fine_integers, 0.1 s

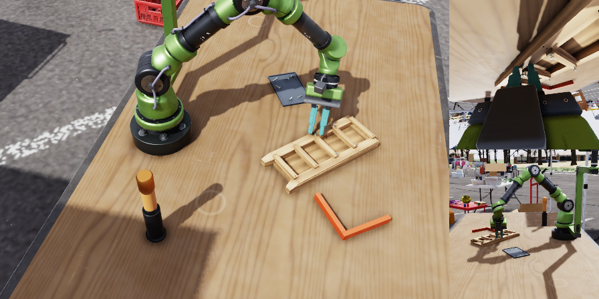R 423 87 43, 1 -47 -88, 100 2 0, 19. Camera 374 -795 888, -16 65 -74, 97 24 1
42334,8694,4310,19244,19629,-4890,1872

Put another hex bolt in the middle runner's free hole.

42354,8676,4263,19234,19608,-4882,2221
